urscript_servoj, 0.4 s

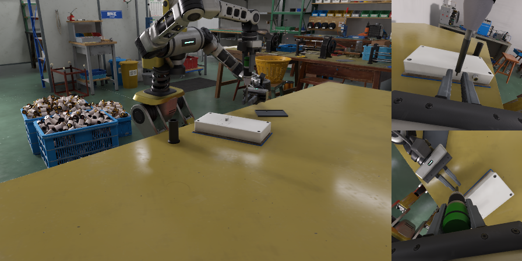R joints 123 11 -110 89 -57 79 9, 421 1 250, 1 1 -100, 87 -50 0, 36. L joints 35 39 -55 94 -50 48 -84, 421 11 94, -1 -99 -17, -100 1 0, 18. Torso joints 351. Base. Camera 976 -1280 490, -51 78 -36, 84 54 0
servoj([2.1467, 0.1970, -1.9183, 1.5585, -1.0005, 1.3804, 0.1609]) # right
rq_move(171) # right
servoj([0.6194, 0.6837, -0.9542, 1.6372, -0.8802, 0.8408, -1.4738]) # left
rq_move(213) # left
set_torso([0.351])
set_base([0.000, 0.000, 0.0000])

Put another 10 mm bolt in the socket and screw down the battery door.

servoj([2.1697, 0.2080, -1.8992, 1.5449, -0.9813, 1.4173, 0.1476]) # right
rq_move(194) # right
servoj([0.6316, 0.7410, -0.9377, 1.6395, -0.8641, 0.9022, -1.4715]) # left
set_base([0.000, 0.000, 0.0003])
